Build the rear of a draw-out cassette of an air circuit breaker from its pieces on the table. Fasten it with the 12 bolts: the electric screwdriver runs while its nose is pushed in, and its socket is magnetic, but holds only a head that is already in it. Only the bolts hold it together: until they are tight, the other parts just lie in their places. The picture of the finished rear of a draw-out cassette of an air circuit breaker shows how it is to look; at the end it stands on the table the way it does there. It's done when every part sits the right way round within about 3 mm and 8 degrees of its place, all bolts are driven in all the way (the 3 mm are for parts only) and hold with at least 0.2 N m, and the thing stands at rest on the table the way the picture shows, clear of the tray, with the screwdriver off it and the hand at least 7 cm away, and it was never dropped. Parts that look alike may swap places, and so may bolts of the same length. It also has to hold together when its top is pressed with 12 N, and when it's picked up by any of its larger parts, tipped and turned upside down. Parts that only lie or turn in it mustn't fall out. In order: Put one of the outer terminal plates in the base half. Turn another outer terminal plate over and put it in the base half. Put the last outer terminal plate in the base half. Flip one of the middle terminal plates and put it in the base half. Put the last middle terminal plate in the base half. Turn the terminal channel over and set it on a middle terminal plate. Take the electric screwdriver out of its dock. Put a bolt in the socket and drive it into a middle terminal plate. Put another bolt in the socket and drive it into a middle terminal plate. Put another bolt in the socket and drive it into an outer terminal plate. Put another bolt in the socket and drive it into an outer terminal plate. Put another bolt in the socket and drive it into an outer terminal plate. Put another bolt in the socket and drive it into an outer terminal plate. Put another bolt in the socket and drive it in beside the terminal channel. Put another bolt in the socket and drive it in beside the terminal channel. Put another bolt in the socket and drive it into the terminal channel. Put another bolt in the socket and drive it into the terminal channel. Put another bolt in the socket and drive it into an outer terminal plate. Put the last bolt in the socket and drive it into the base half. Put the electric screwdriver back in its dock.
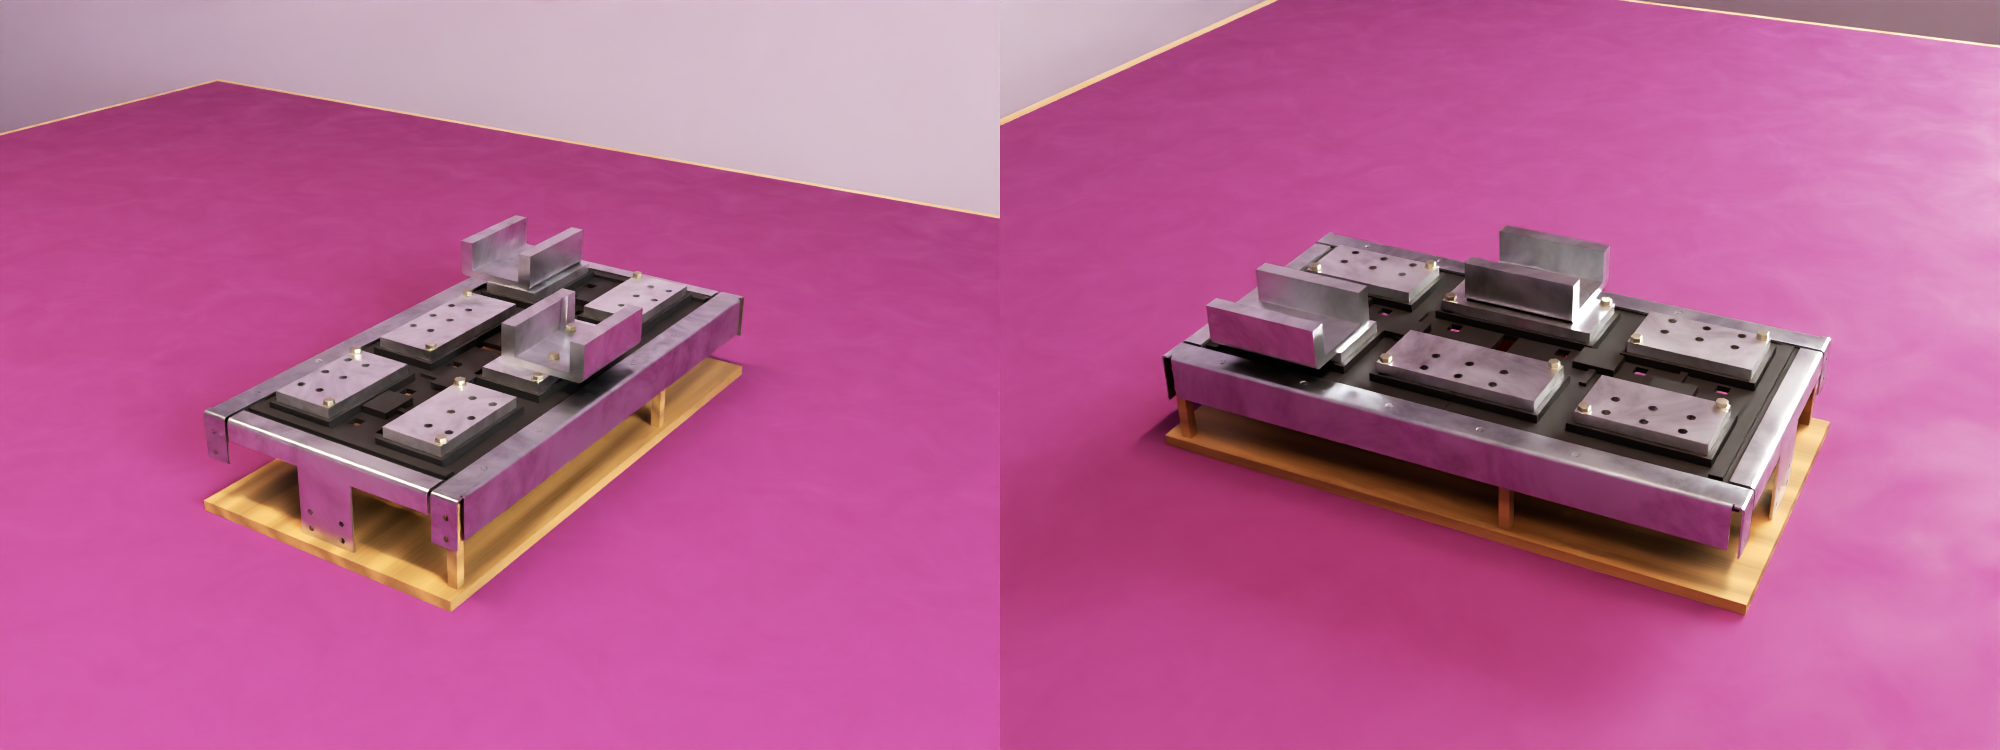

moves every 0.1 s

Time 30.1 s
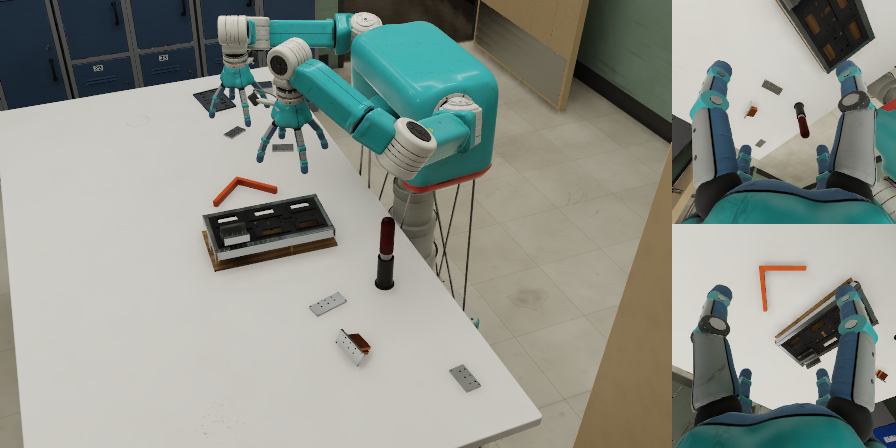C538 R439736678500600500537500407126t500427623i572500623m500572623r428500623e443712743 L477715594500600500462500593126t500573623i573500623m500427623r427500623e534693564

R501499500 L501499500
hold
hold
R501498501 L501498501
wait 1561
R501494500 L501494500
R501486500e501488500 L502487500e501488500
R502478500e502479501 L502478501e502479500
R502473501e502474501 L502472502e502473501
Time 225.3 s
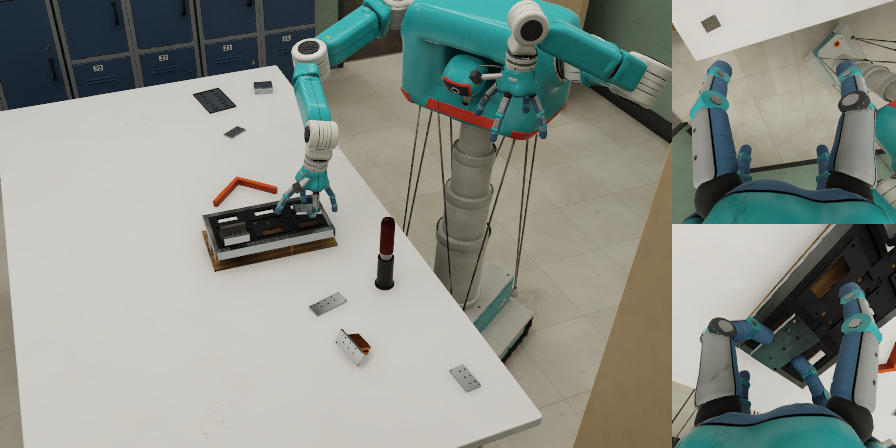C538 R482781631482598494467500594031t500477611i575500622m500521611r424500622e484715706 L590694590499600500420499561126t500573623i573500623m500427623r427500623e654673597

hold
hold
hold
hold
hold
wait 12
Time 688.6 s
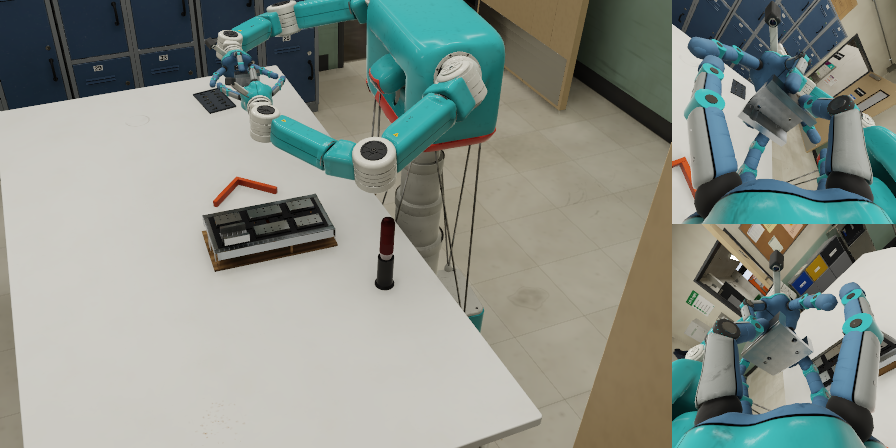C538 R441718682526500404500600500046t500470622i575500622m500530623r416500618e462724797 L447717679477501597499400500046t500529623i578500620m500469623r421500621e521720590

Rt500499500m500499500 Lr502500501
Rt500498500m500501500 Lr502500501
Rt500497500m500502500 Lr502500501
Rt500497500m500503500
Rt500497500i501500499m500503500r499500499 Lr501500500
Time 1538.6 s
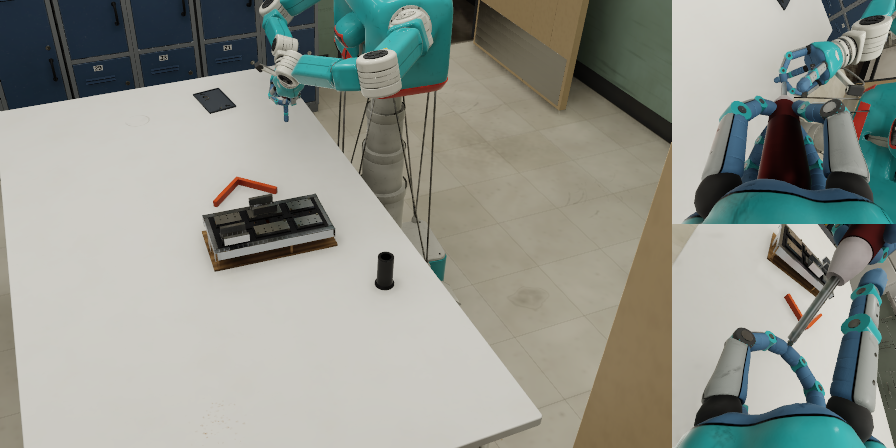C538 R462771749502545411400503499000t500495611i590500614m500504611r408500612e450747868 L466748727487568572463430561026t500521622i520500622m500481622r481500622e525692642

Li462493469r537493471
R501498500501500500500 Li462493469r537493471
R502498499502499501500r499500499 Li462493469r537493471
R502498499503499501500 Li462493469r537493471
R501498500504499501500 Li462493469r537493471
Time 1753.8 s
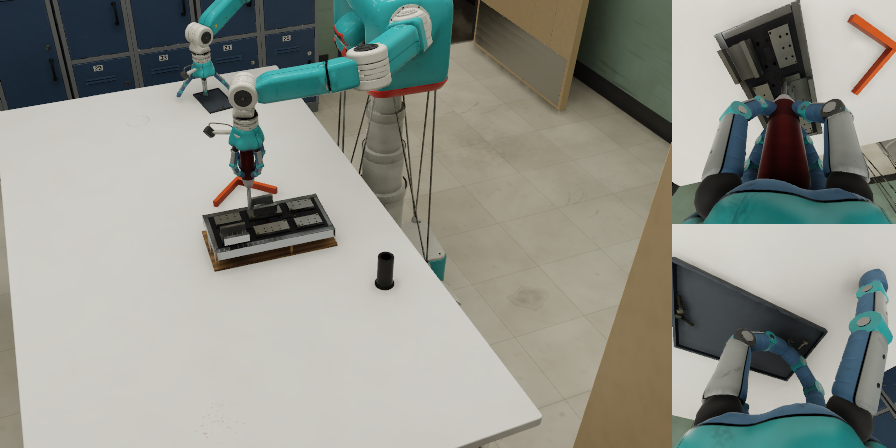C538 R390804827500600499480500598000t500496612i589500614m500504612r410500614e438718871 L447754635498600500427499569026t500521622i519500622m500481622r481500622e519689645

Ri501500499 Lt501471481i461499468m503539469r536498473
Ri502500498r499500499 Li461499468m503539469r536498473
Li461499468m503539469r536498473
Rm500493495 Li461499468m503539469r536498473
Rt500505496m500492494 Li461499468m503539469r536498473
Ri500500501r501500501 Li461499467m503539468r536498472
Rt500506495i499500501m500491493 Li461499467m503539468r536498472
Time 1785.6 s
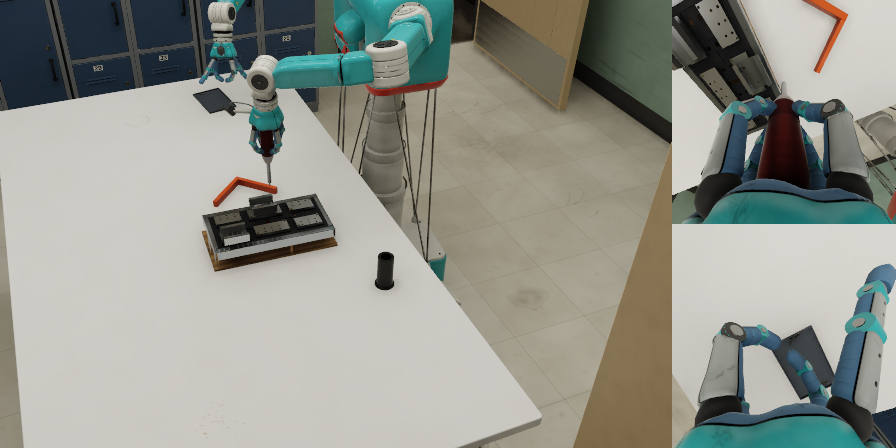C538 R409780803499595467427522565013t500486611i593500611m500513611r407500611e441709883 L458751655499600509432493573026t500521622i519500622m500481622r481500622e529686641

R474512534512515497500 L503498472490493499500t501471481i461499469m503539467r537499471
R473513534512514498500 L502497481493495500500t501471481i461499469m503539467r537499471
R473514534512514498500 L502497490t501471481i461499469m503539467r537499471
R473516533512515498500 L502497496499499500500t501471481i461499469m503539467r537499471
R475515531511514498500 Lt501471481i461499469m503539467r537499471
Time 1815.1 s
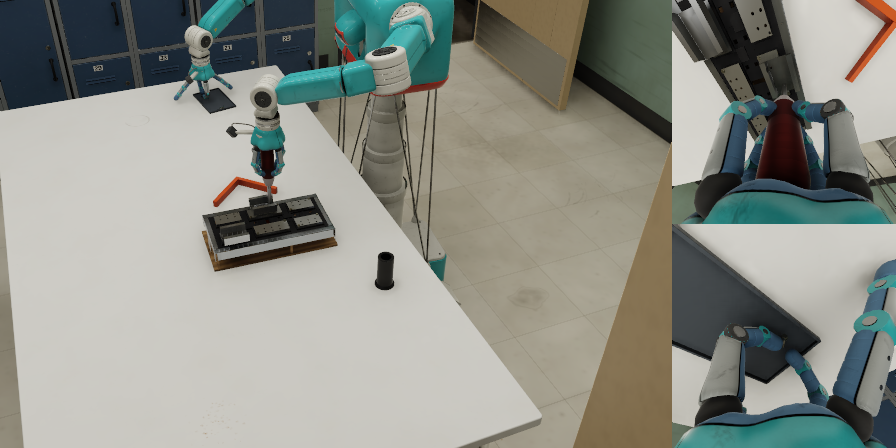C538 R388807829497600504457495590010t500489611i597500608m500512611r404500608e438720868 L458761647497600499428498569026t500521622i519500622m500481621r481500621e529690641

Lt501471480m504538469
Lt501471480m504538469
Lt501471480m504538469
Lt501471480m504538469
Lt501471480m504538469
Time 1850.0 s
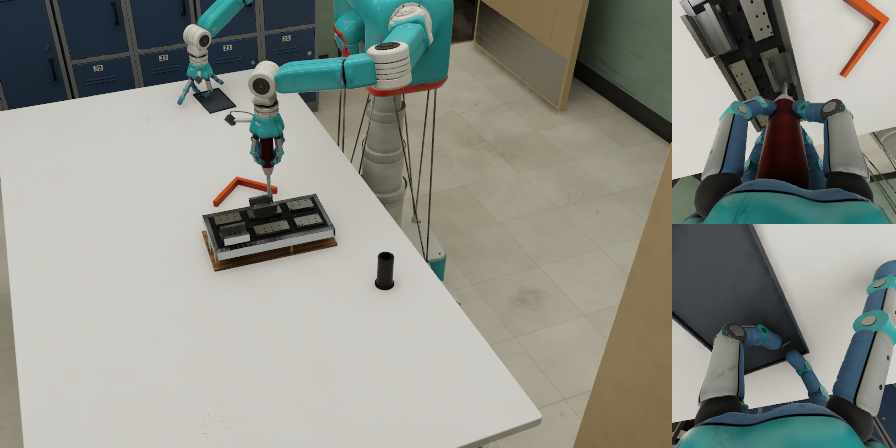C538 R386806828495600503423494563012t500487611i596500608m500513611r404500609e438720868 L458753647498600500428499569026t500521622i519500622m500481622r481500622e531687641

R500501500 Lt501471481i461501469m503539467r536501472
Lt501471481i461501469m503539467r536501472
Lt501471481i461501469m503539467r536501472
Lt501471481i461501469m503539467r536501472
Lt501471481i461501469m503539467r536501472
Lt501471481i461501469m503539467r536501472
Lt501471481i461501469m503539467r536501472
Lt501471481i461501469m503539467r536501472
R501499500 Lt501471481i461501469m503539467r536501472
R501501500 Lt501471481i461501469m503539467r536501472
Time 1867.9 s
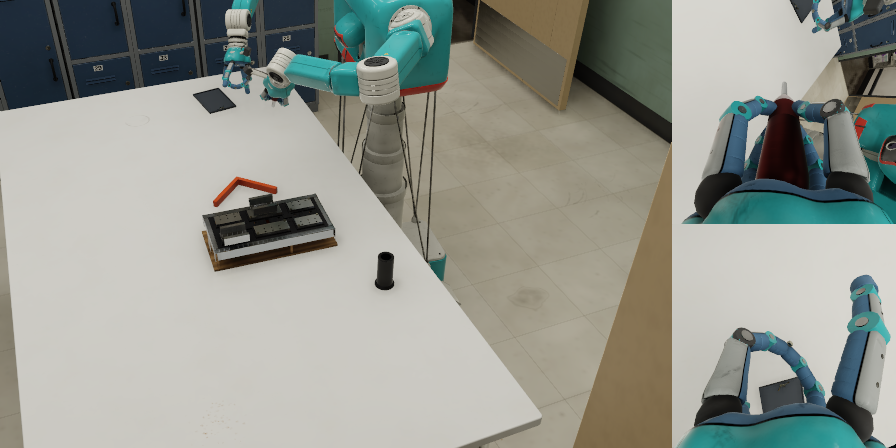C538 R423777784497581442404515525000t500496611i583500618m500504611r416500618e442717883 L459747722484571569451434557026t500521622i519500622m500481622r481500622e525696642

R521493477490495503500 L500503513t501471481i461502469m503539467r536502472
R521494476490495503500 L500502506501500501500t501471481i461502469m503539467r536502472
R521494476489495504500 L500500502t501471481i461502469m503539467r536502472
R521496477489495504500 Lt501471481i461502469m503539467r536502472
R521497477490496504500 Lt501471481i461502469m503539467r536502472
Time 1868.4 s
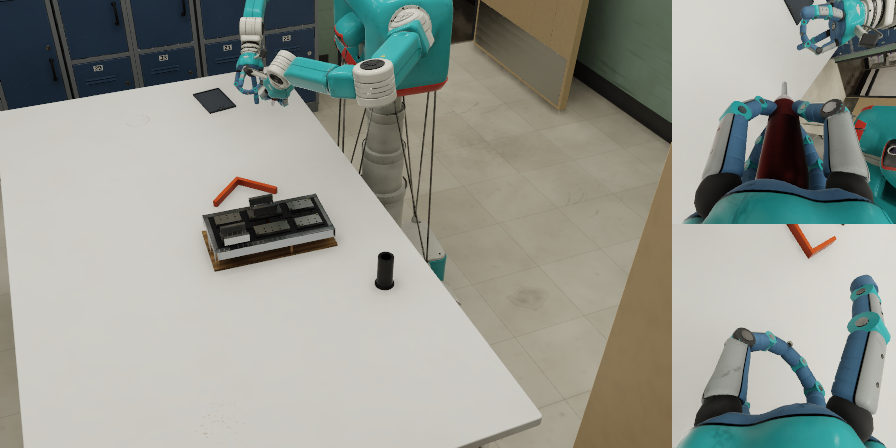C538 R435775770498569427402512514000t500496611i583500618m500504611r416500618e443724880 L459749725484570570452433556026t500521622i519500622m500481622r481500622e523698642

R521497477490496504500 Lt501471481i461502469m503539467r536502472
R521497477490496504500 Lt501471481i461502469m503539467r536502472
R521497477490496505500 Lt501471481i461502469m503539467r536502472
R522498477489497505500 Lt501471481i461502469m503539467r536502472
R521498478489497505500 Lt501471481i461502469m503539467r536502472
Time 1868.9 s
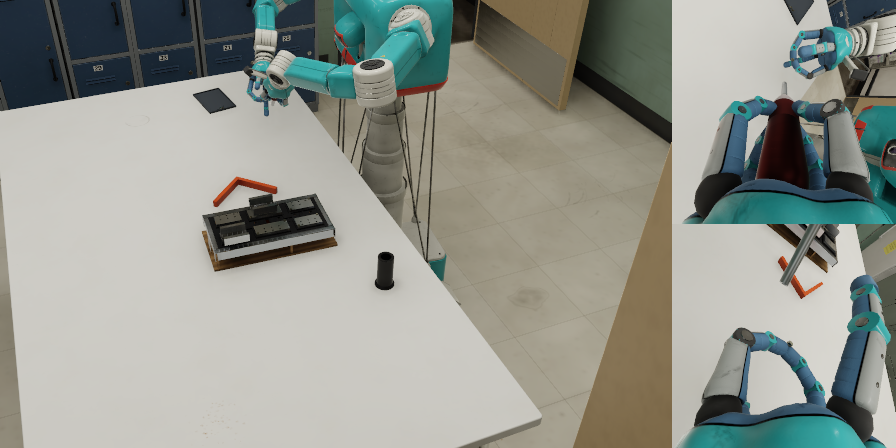C538 R446774757498553415400505505000t500496611i583500618m500504611r416500618e446737875 L459749725484570570452433556026t500521622i519500622m500481622r481500622e523698642

R519498480491497504500e511521488 Lt501471481i461502469m503539467r536502472
R517499482493498504500 Lt501471481i461502469m503539467r536502472
R512500487494499503500 Lt501471481i461502469m503539467r536502472
R507500492496499502500 Lt501471481i461502469m503539467r536502472
R503498496 Lt501471481i461502469m503539467r536502472
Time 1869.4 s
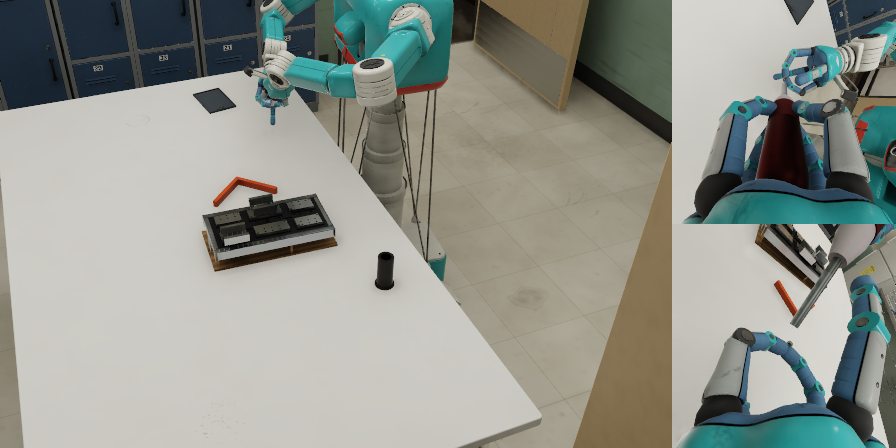C538 R452774749499543410400500502000t500496611i583500618m500504611r416500618e451747870 L459749725484570570452433556026t500521622i519500622m500481622r481500622e523698643

R502498499 Lt501471481i461502469m503539467r536502472
Lt501471481i461502469m503539467r536502472
Lt501471481i461502469m504539467r536502472
Lt501471481i461502469m504539467r536502472
Lt501471481i461502469m504539467r536502472
Lt501471481i461502469m504539467r536502472
Lt501471481i461502469m504539467r536502472
Lt501471481i461502469m504539467r536502473
Lt501471481i461502469m504539467r536502473
Lt501471481i461502469m504539467r536502472
Lt501471481i461502469m504539467r536502472
Lt501471481i461502469m504539467r536502472
Lt501471481i461502469m504539467r536502473
Lt501471481i461502469m504539467r536502473
Lt501471481i461502469m504539467r536502472
Lt501471481i461502469m504539467r536502472
Lt501471481i461502469m504539467r536502473
Lt501471481i461502469m504539467r536502473
Lt501471481i461502469m504539467r536502473
Lt501471481i461502469m504539467r536502472
Lt501471481i461502469m504539467r536502472
Lt501471481i461502469m504539467r536502473
Lt501471481i461502469m504539467r536502473
Lt501471481i461502469m504539467r536502473
Lt501471481i461502469m504539467r536502472
Lt501471481i461502469m504539467r536502472
Lt501471481i461502469m504539467r536502473
Lt501471481i461502469m504539467r536502473
Lt501471481i461502469m504539467r536502473
Lt501471481i461502469m504539467r536502473
Lt501471481i461502469m504539467r536502473
Lt501471481i461502469m504539467r536502473
Lt501471481i461502469m504539467r536502473
Lt501471481i461502469m504539467r536502473
Lt501471481i461502469m504539467r536502473
Lt501471481i461502469m504539467r536502473
Lt501471481i461502469m504539467r536502473
Lt501471481i461502469m504539467r536502473
Lt501471481i461502469m504539467r536502473
Lt501471481i461502469m504539467r536502473
Lt501471481i461502469m504539467r536502473
Lt501471481i461502469m504539467r536502473
Lt501471481i461502469m504539467r536502473
Lt501471481i461502469m504539467r536502473
Lt501471481i461502469m504539467r536502473
Lt501471481i461502469m504539467r536502473
Lt501471481i461502469m504539467r536502473
Lt501471481i461502469m504539467r536502473
Lt501471481i461502469m504539467r536502473
Lt501471481i461502469m504539467r536502473
Lt501471481i461502469m504539467r536502473
Lt501471481i461502469m504539467r536502473
Lt501471481i461502469m504539467r536502473
Lt501471481i461502469m504539467r536502473
Lt501471481i461502469m504539467r536502473
Lt501471481i461502469m504539467r536502473
Lt501471481i461502469m504539467r536502473
Lt501471481i461502469m504539467r536502473
Lt501471481i461502469m504539467r536502473
Lt501471481i461502469m504539467r536502473
Lt501471481i461502469m504539467r536502473
Lt501471481i461502469m504539467r536502473
Lt501471481i461502469m504539467r536502473
Lt501471481i461502469m504539467r536502473
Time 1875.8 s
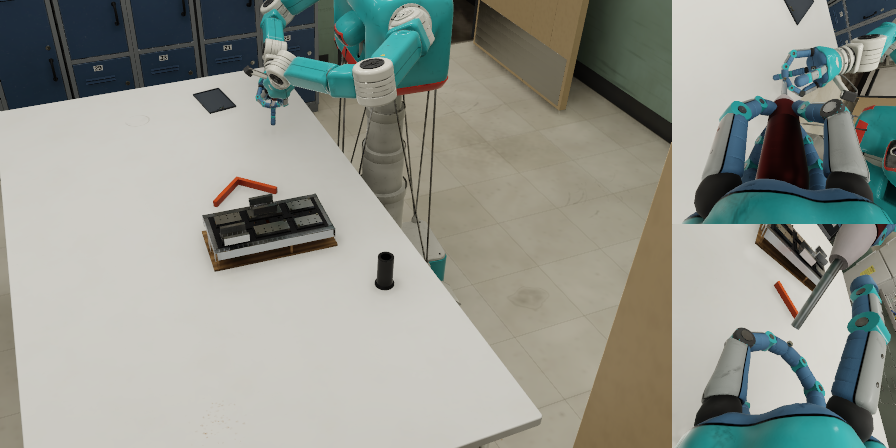C538 R452774749498544410400500502000t500496611i583500618m500504611r416500618e451747870 L459749725484570570452433556026t500521622i519500622m500481622r481500622e523698643

Lt501471481i461502469m504539467r536502473
Lt501471481i461502469m504539467r536502473
Lt501471481i461502469m504539467r536502473
Lt501471481i461502469m504539467r536502473
Lt501471481i461502469m504539467r536502473
Lt501471481i461502469m504539467r536502473
Lt501471481i461502469m504539467r536502473
Lt501471481i461502469m504539467r536502473
Lt501471481i461502469m504539467r536502473
Lt501471481i461502469m504539467r536502473
Lt501471481i461502469m504539467r536502473
Lt501471481i461502469m504539467r536502473
Lt501471481i461502469m504539467r536502473
Lt501471481i461502469m504539467r536502473
Lt501471481i461502469m504539467r536502473
Lt501471481i461502469m504539467r536502473
Lt501471481i461502469m504539467r536502473
Lt501471481i461502469m504539467r536502473
Lt501471481i461502469m504539467r536502473
Lt501471481i461502469m504539467r536502473
Lt501471481i461502469m504539467r536502473
Lt501471481i461502469m504539467r536502473
Lt501471481i461502469m504539467r536502473
Lt501471481i461502469m504539467r536502473
Lt501471481i461502469m504539467r536502473
Lt501471481i461502469m504539467r536502473
Lt501471481i461502469m504539467r536502473
Lt501471481i461502469m504539467r536502473
Lt501471481i461502469m504539467r536502473
Lt501471481i461502469m504539467r536502473
Lt501471481i461502469m504539467r536502473
Lt501471481i461502469m504539467r536502473
Lt501471481i461502469m504539467r536502473
Lt501471481i461502469m504539467r536502473
Lt501471481i461502469m504539467r536502473
Lt501471481i461502469m504539467r536502473
Lt501471481i461502469m504539467r536502473
Lt501471481i461502469m504539467r536502473
Lt501471481i461502469m504539467r536502473
Lt501471481i461502469m504539467r536502473
Lt501471481i461502469m504539467r536502473
Lt501471481i461502469m504539467r536502473
R501498500t500502499i501500500m500497498 Lt501471481i461502469m504539467r536502473
R502497499i502500499r499500499 Lt501471481i461502469m504539467r536502473
R503496498t500501499i503500499m500498498r497500498 Lt501471481i461502469m504539467r536502473
R504496497i503500498r496500497 Lt501471481i461502469m504539467r536502473
R503496497501499499500i503500498m500498499r496500497 Lt501471481i461502469m504539467r536502473
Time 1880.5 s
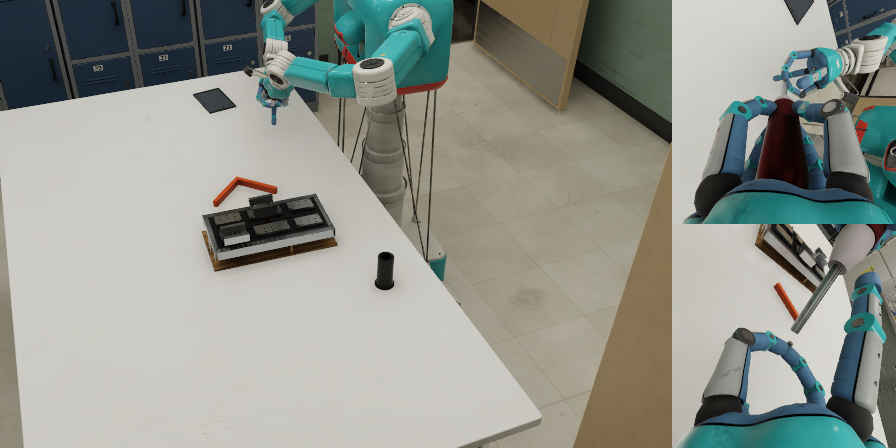C538 R453773748498544410400500502000t500496611i587500616m500504611r414500616e452747869 L459749725484570570452433556026t500521622i519500622m500481622r481500622e523698643

R503495497t500501500i503500497r496500497 Lt501471481i461502469m504539467r536502473
R502495497 Lt501471481i461502469m504539467r536502473
R502496497i503500498r497500498 Lt501471481i461502469m504539467r536502473
R502496498 Lt501471481i461502469m504539467r536502473
R501496499i502500499r498500499 Lt501471481i461502469m504539467r536502473
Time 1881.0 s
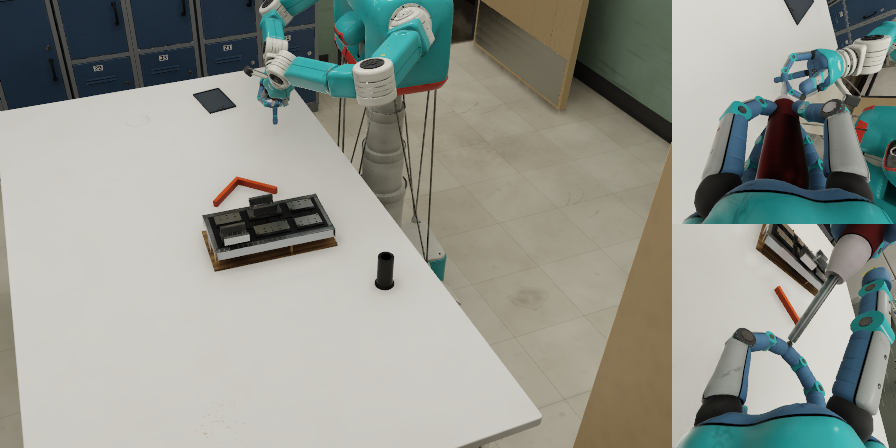C538 R454772746500544410400501501000t500496611i591500613m500504611r410500613e450747867 L459749725484570570452433556026t500521622i519500622m500481622r481500622e523698643

R501497499 Lt501471481i461502469m504539467r536502473
Rr499500499 Lt501471481i461502469m504539467r536502473
Lt501471481i461502469m504539467r536502473
R501499500i501500499 Lt501471481i461502469m504539467r536502473
R501499499501500501500 Lt501471481i461502469m504539467r536502473
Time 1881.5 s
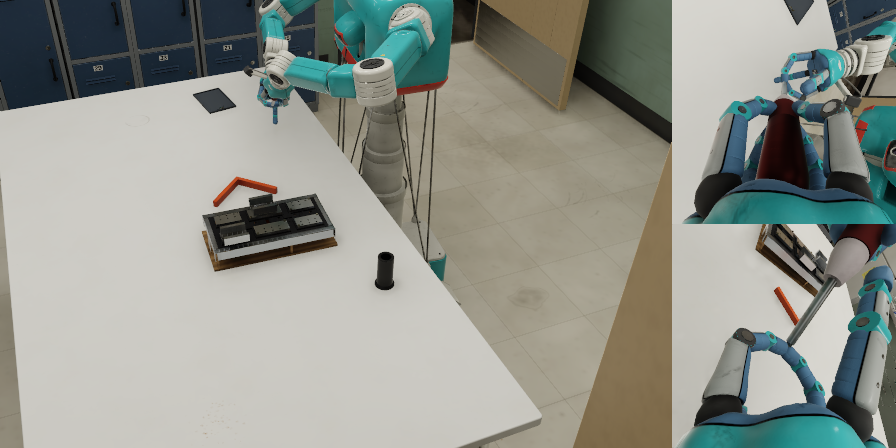C538 R454771746500544410400501501000t500496611i592500612m500504611r408500612e450747866 L459749725484570570452433556026t500521622i519500622m500481622r481500622e523698643

R502498499502499501500 Lt501471481i461502469m504539467r536502473
R501498500503499501500 Lt501471481i461502469m504539467r536502473
R501498500504499502500 Lt501471481i461502469m504539467r536502473
R501498500504499502500 L501497501t501471481i461502469m504539467r536502473
R501497500504499502500 Lt501471481i461502469m504539467r536502473
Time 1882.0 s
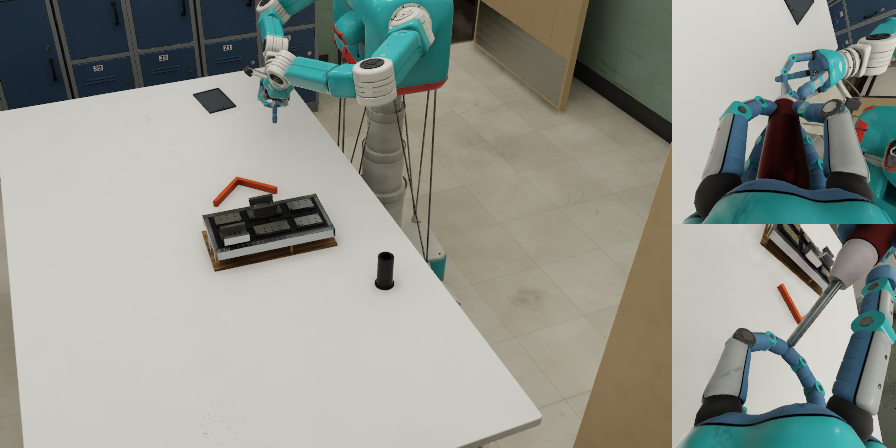C538 R454772746500549413400498499000t500496611i593500612m500504611r408500612e448745864 L459749725484570570452433556026t500521622i519500622m500481622r481500622e523698643

R501497500504499502500 Lt501471481i461502469m504539467r536502473
R501497500504499502500 Lt501471481i461502469m504539467r536502473
R501498500505499502500 Lt501471481i461502469m504539467r536502473
R501498500504499502500 Lt501471481i461502468m504539467r536502472
R501497501503500501500 Lt501471481i461502468m504539467r536502472
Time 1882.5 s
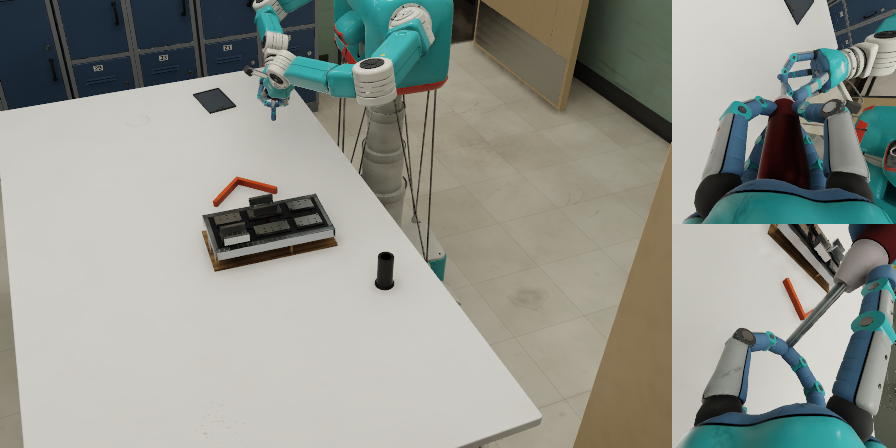C538 R454771746499556417400495497000t500496611i593500611m500504611r408500612e446741862 L459749725484570570452433556026t500521622i519500622m500481622r481500622e523698643

R501497501502500501500 Lt501471481i461502469m504539467r536502473
R501497500501499501500 Lt501471481i461502469m504539467r536502473
R501497500501499501500 Lt501471481i461502469m504539467r536502473
R500497500 Lt501471481i461502468m504539467r536502472
Li461502469m504539467r536502473
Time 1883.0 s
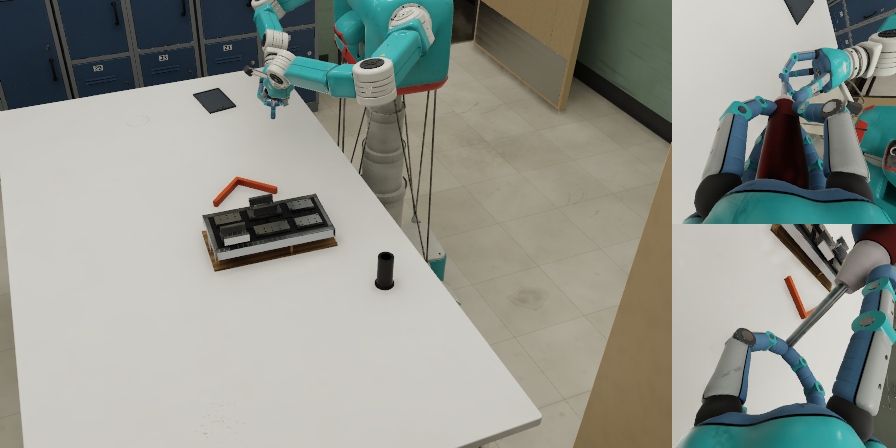C538 R454771746499558419400494496000t500496611i593500611m500504611r408500612e445740861 L459749725484570570452433556026t500521622i519500622m500481622r481500622e523698643

Li461502469m504539467r536502473
Li461502469m504539467r536502473
R501499500 Li461502469m504539467r536502473
Li461502469m504539467r536502473
R502499499 Lt501471481i461502468m504539466r536502472
R502498499 Lt501471481i461502468m504539466r536502472
Lt501471481i461502468m504539467r536502472
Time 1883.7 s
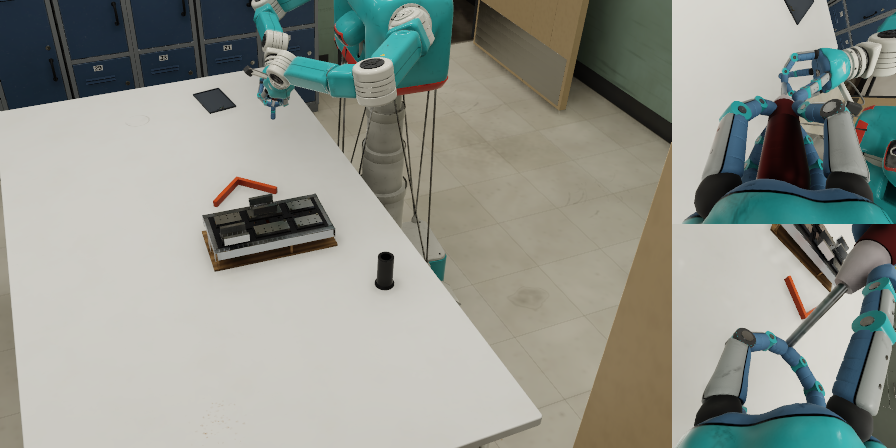C538 R454771746499558419400494496000t500496611i593500611m500504611r408500612e445740861 L459749725484570570452433556026t500521622i519500622m500481622r481500622e523698642

R501497501 Lt501471481i461502468m504539467r536502472
R501496501 Lt501471481i461502468m504539467r536502472
R500497501 Li461502469m504539467r536502473
R500498501500500500500 Li461502469m504539467r536502473
R500499501 Li461502469m504539467r536502473
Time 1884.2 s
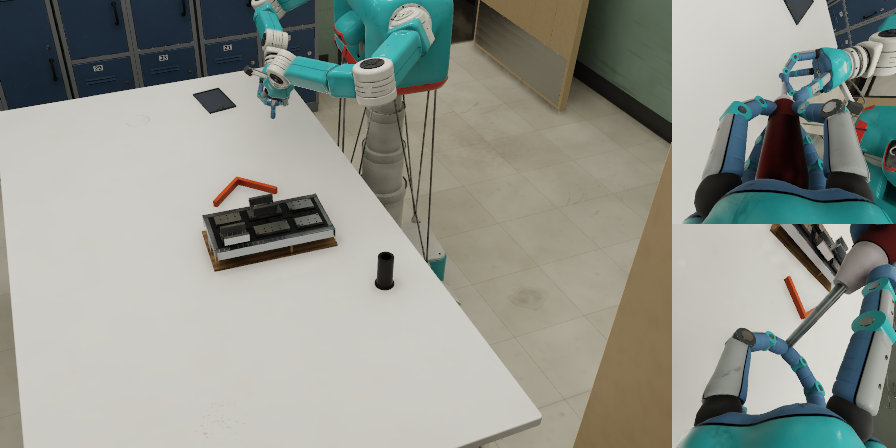C538 R454771746499558419400494496000t500496611i593500611m500505611r408500612e445740862 L459749725484570570452433556026t500521622i519500622m500481622r481500622e523698643

R500500502 Li460502469m504539467r536502473
R500500503499500500500 Li460502469m504539467r536502473
R500501503 Lt501471481i460502468m504539466r536502472
R500501504499501500500 Lt501471481i460502468m504539467r536502473
R499502504 Lt501471481i460502468m504539467r536502473
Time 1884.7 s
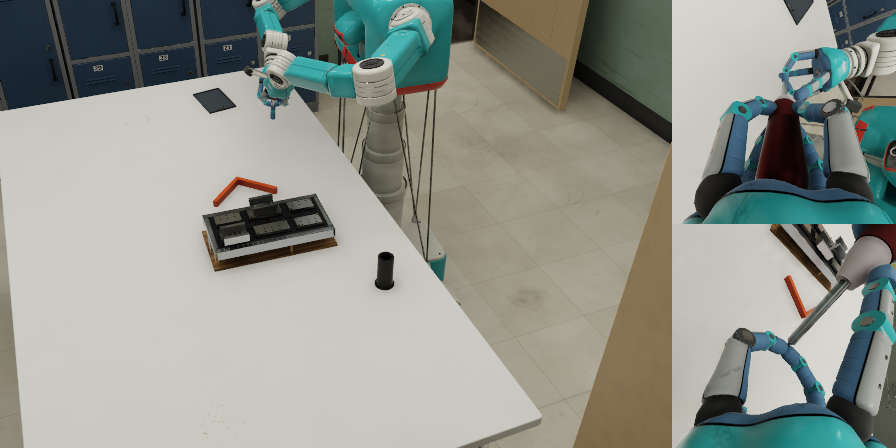C538 R454772747499557418400494497000t500495611i593500611m500505612r408500612e446741863 L459749725484569570452432556026t500521622i519500622m500481622r481500622e523698643

R499502505 Lt501471481i460502468m504539467r536502473
R500503505 Li460502468m504539467r536502473
R501501503 Lt501471481i461502468m504539467r536502473
Lt501471481i460502468m504539467r536502473
Lt501471481i460502468m504539467r536502473
Lt501471481i460502468m504539467r536502473
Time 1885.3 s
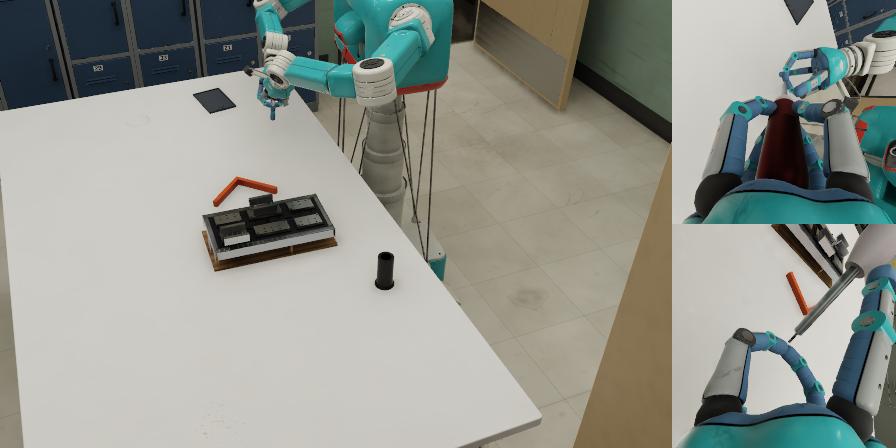C538 R453773749499557418400494497000t500496611i593500611m500504611r408500612e446741865 L459749725484570570452433556026t500521622i519500622m500481622r481500622e523698643

Lt501471481i460502468m504539467r536502473
Lt501471481i460502468m504539467r536502473
Lt501471481i460502468m504539467r536502473
Lt501471481i460502468m504539467r536502473
Lt501471481i460502468m504539467r536502473
Li460502468m504539467r536502473
Li460502468m504539467r536502473
Li460502468m504539467r536502473
Li460502468m504539467r536502473
Li460502468m504539467r536502473
Li460502468m504539467r536502473
Li460502468m504539467r536502473
Lt501471482i460502468m504539467r536502473
Lt501471482i460502468m504539467r536502473
Lt501471481i460502468m504539467r536502473
Lt501471481i460502468m504538467r536502473
Lt501471481i460502468m504538467r536502473
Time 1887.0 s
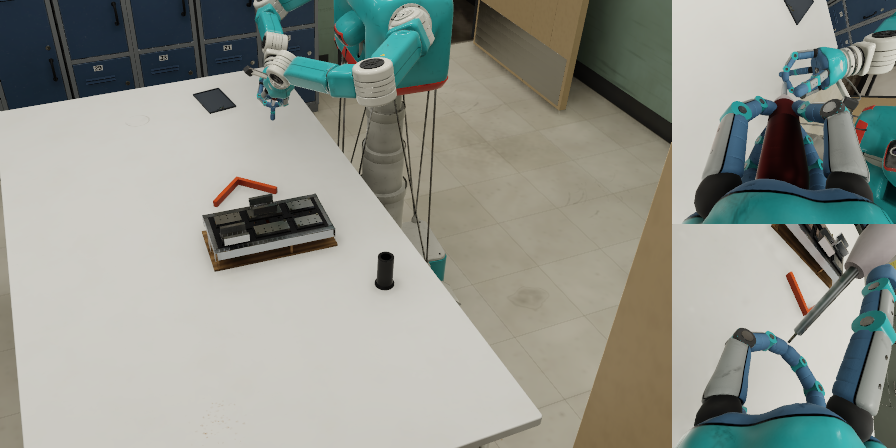C538 R453773749499557418400494497000t500496611i593500611m500504611r408500612e446741865 L459749725484570570452433556026t500521622i519500622m500481622r481500622e523698643

Lt501471481i460502468m504538467r536502473
Lt501471481i460502468m504538467r536502473
Lt501471481i460502468m504538467r536502473
Lt501471481i460502468m504538467r536502473
Lt501471481i460502468m504538467r536502473
Lt501471481i460502468m504538467r536502473
Lt501471481i460502468m504538467r536502473
Lt501471481i460502468m504538467r536502473
Lt501471481i460502468m504538467r536502473
Lt501471481i460502467m504538467r536502472
Lt501471481i460502467m504538467r536502472
Lt501471481i460502468m504538467r535502473
Lt501471481i460502468m504538467r535502473
Lt501471481i460502467m504538467r535502472
Rm500499499r499500500 L501497499t501471481i460502467m504538467r536502472
R500497502t500499499i501500499m500501499r498500499 L501496498t501471481i460502467m504538467r535502473
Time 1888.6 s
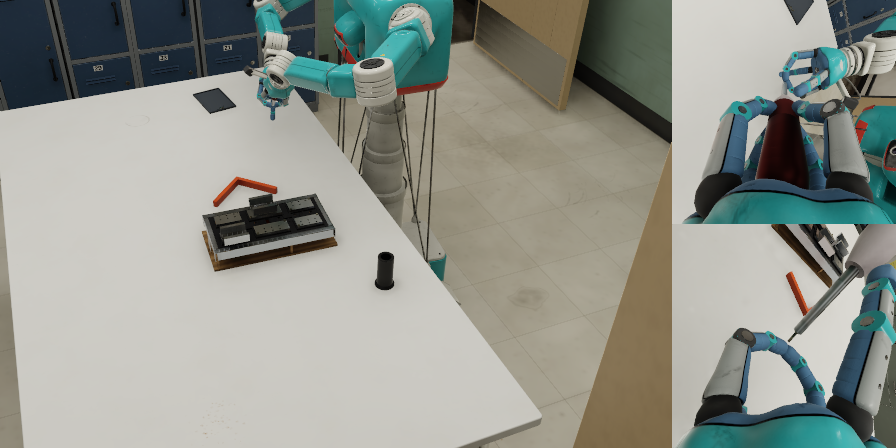C538 R453773749499557418400494497000t500496611i593500611m500504611r407500611e446741865 L459749725484570570452433556026t500521622i519500622m500481622r481500622e523698642

R499496507501500500500t500495500i503500498m500505500r497500498 L501494494t501471481i460502468m504538467r535502473
R495495513504500500500t500493500i503500497m500507500r497500497 L501494488498500499500t501471481i460502468m504538467r535502473
R489496520507500499500r498500498 L500495480496499498500t501471481i460502467m504538467r535502473
R482498527511501499500t500495500m500505500 L498495472493498497500t501471481i460502467m504538467r535502473
R476501532515501499500r497500497 L497496465491498496500t501471481i460502467m504538467r535502473
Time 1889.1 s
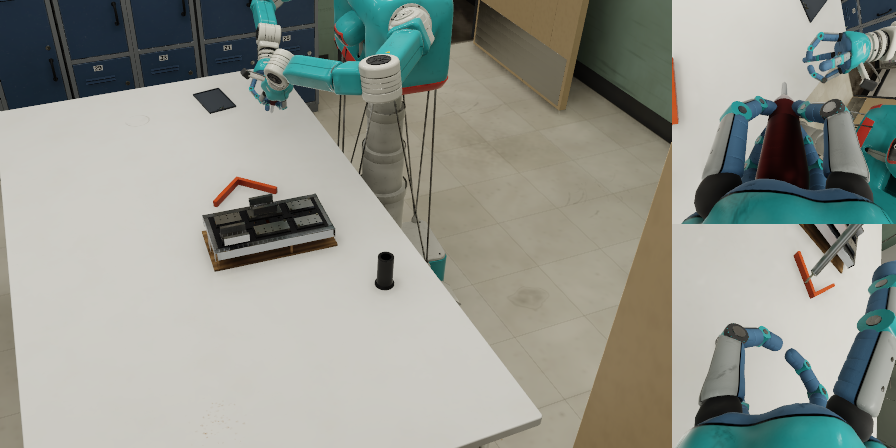C538 R447773759499567426400495497010t500488611i596500609m500511611r406500610e443733870 L458747714485575564448439560026t500521622i519500622m500481622r481500622e526695642

R472503535517501499500m500502500r497500497 L496497459489498496500t501471481i460502467m504538467r535502473
R469504535518501499500e491464509 L496498455488497495500t501471481i460502467m504538467r535502473
R469504535518501499500r498500498 L496499455487497495500t501471481i460502467m504538467r535502473
R469504535518502499500 L496499455487497495500t501471481i460502467m504538467r535502473
R471506536519502499500 L496499455487497496500t501471481i460502467m504538467r535502473
